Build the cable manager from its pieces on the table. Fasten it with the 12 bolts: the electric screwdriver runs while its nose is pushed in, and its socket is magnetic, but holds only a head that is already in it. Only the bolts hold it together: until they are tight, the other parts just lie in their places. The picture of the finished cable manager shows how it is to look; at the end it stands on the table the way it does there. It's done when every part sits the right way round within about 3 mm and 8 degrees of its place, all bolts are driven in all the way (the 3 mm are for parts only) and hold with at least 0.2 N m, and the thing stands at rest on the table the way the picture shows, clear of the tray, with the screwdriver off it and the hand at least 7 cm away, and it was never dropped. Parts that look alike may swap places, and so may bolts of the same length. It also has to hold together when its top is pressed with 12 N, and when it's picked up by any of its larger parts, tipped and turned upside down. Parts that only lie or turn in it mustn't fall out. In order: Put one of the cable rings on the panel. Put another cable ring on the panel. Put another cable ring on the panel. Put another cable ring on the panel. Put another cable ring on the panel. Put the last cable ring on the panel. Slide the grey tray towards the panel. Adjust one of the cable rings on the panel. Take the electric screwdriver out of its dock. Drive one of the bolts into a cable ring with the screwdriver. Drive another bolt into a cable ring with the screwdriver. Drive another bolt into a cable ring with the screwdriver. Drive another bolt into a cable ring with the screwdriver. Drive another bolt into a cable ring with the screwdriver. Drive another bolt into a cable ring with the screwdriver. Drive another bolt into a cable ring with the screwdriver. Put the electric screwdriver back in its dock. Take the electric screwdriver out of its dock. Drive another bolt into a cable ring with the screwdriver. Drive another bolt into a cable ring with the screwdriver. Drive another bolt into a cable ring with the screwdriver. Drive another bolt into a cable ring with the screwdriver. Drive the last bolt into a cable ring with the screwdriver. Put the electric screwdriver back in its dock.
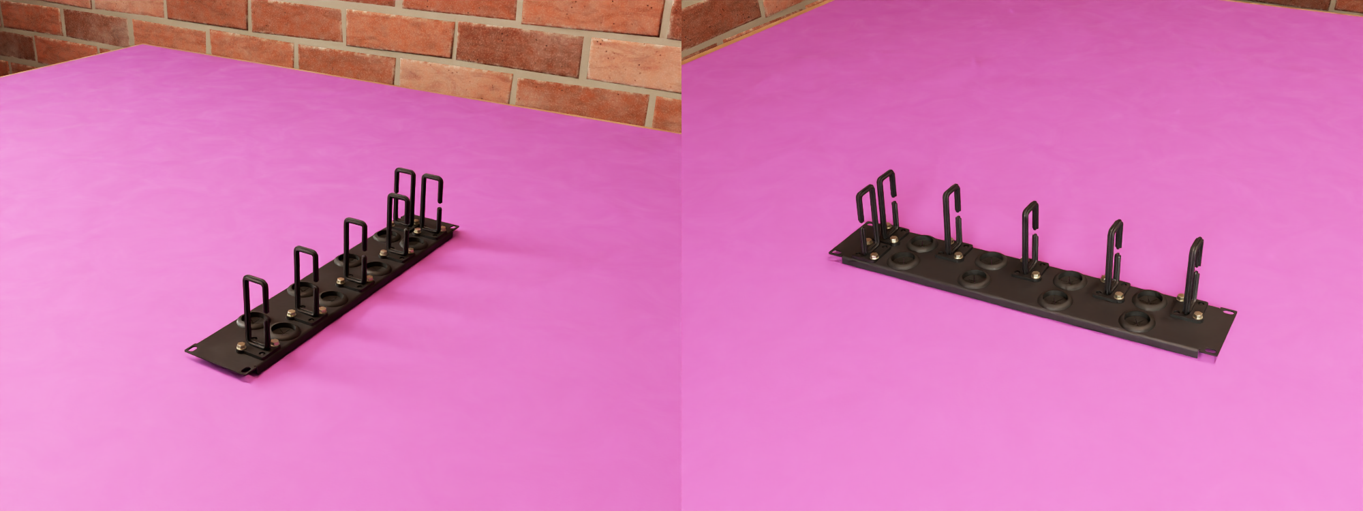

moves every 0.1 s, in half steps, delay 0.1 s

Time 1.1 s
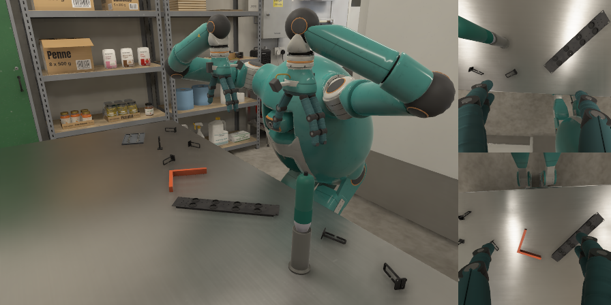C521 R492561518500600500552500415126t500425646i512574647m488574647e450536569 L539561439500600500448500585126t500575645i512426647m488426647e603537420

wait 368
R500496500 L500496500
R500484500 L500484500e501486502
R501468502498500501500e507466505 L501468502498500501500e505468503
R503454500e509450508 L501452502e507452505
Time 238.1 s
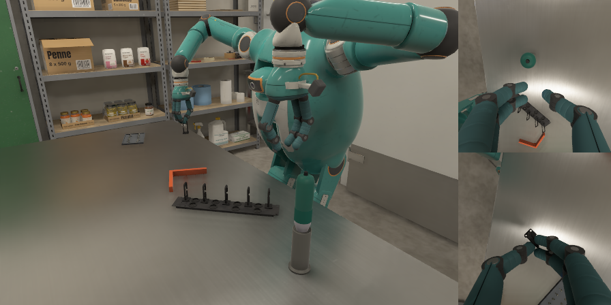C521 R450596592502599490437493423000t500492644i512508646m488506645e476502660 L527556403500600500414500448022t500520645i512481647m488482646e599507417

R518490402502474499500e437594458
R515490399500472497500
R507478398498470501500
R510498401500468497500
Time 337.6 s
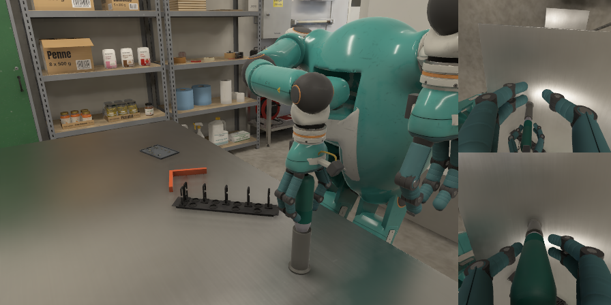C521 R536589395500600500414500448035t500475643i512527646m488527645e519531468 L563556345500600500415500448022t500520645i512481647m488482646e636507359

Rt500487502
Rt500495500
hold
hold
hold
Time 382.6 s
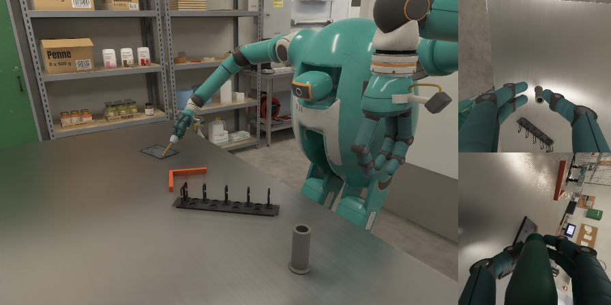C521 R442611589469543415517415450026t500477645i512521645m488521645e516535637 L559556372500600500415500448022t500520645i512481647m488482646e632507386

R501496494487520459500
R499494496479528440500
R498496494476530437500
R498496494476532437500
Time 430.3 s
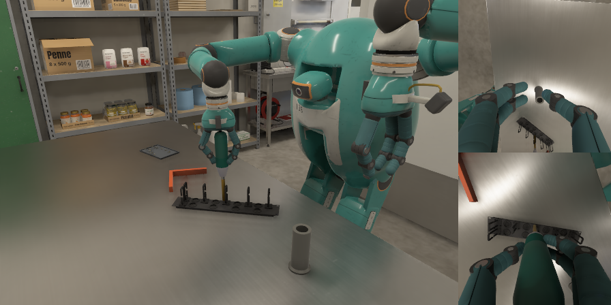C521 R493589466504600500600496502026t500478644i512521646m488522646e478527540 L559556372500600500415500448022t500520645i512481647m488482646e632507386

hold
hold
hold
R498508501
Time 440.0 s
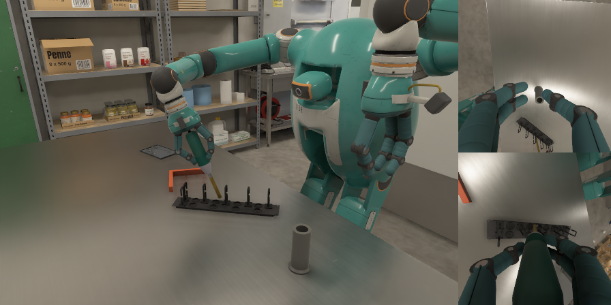C521 R478589469537593493593463504027t500478644i512522646m488522646e477532546 L559556372500600500415500448022t500520645i512481647m488482646e632507386

R525442495505498525500
R525436502504496527500
R515440519503492526500
R496450537502486519500
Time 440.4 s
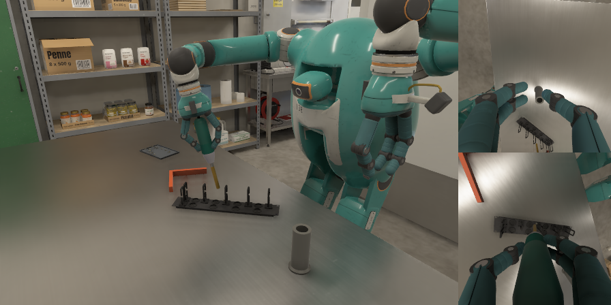C521 R483578469520598496598480504027t500478644i512522646m488522646e476523546 L559556372500600500415500448022t500520645i512481647m488482646e632507386

R475464554502480512500
R458474568499476506500
R450482578498472504500
R450486578498472501500
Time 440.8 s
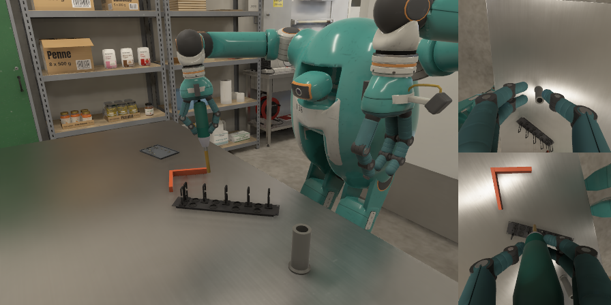C521 R478570480510600498598491517026t500478644i512522646m488522646e474517555 L559556372500600500415500448022t500520645i512481647m488482646e632507386

R448488579498472501500
R448492582500472503500
R447494583500472503500
R447496580500472503500
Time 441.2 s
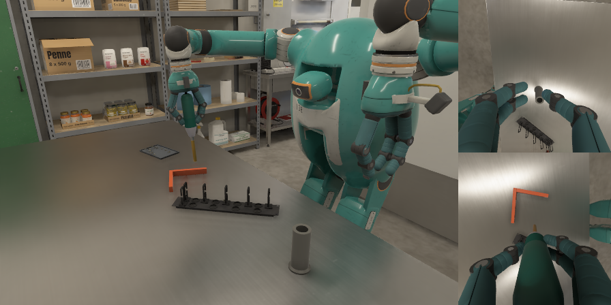C521 R465568499508600499591493540026t500478644i512522646m488522646e474516575 L559556372500600500415500448022t500520645i512481647m488482646e632507386

R448496579500472503500m500479492
R451498582500472503500
R451502579498472501500
R447508574500470503500
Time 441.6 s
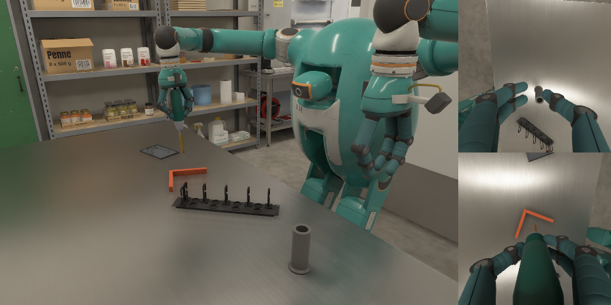C521 R455568514506600500583495556026t500478644i512522646m488522646e476515585 L559556372500600500415500448022t500520645i512481647m488482646e632507386

R446512573500472503500
R446512576500472503500
R446514579500472503500
R448514579500472503500
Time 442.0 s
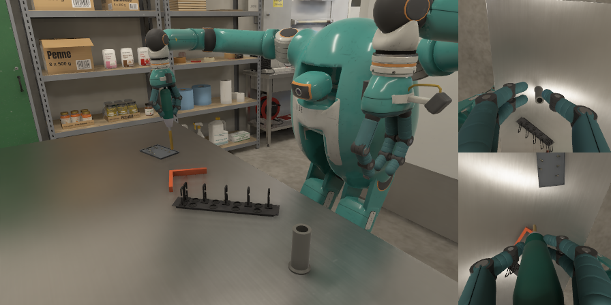C521 R444570531505600500569497572026t500478644i512522646m488522646e479515595 L559556372500600500415500448022t500520645i512481647m488482646e632507386

R448516582500472503500
R448518584500470503500
R450522580500470503500
R451524576501472504500
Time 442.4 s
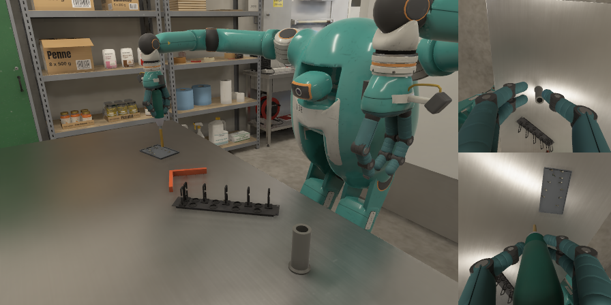C521 R432575548503600500552498585026t500478644i512521646m488522646e483515602 L559556372500600500415500448022t500520645i512481647m488482646e632507386

R459526567501476504500e507500515
R469528554500480503500
R482530535501486502500
R497528515501492502500
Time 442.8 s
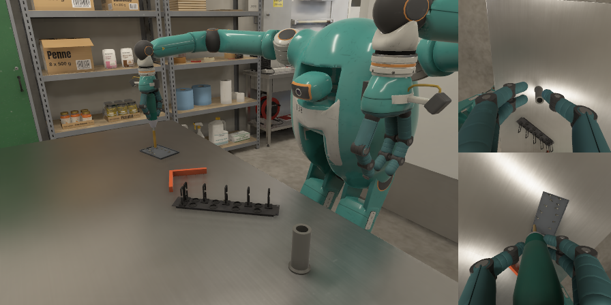C521 R423581563501600501536499593026t500478644i512521646m488522646e484516605 L559556372500600500415500448022t500520645i512481647m488482646e632507386

R505522503
R507514499
R504506499
hold
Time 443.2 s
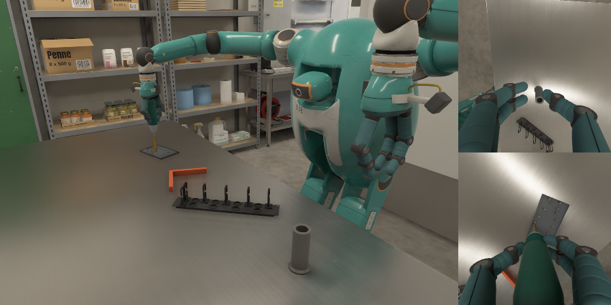C521 R423586565500600501532499595026t500478644i512521646m488522646e485518606 L559556372500600500415500448022t500520645i512481647m488482646e632507386

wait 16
R500498500
R497500503
R492504506
R489506509
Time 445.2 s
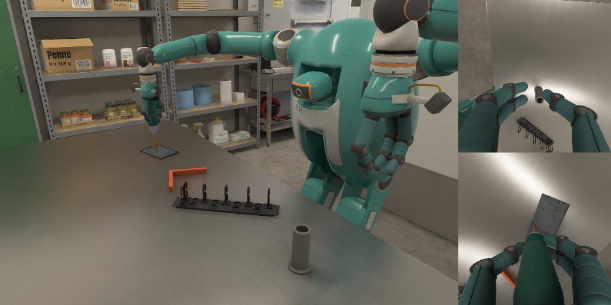C521 R423587565500600501532499595026t500478644i512521646m488522646e485518606 L559556372500600500415500448022t500520645i512481647m488482646e632507386

R491508508
R494508505
R497506503
R500504500
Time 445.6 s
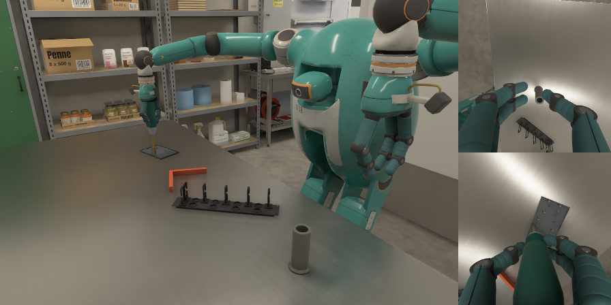C521 R421589567500600501532499595026t500478644i512521646m488522646e484519606 L559556372500600500415500448022t500520645i512481647m488482646e632507386

hold
R501504502500496497500
R501504502500490497500
R501502502500472500500
